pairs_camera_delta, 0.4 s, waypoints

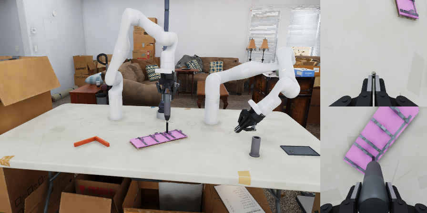R 40 -55 1300, 0 96 28, -92 -11 38, 37. L 417 118 1237, -59 67 45, -27 -69 67, 2. Camera 542, 0 -96 -28

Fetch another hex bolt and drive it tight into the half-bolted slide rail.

R: position x=+0 y=-1 z=+0 rotation rx=+0.0 ry=-0.1 rz=+0.1 grip=-37 | L: position x=-100 y=-7 z=+24 rotation rx=-7.7 ry=+8.4 rz=+13.5 grip=-1
